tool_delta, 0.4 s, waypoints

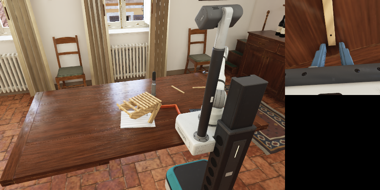R 663 861 1637, 0 100 0, -5 0 100, 28. Base. Camera 874, 0 50 86, 100 0 0

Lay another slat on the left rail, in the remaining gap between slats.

R505500490 B500500500
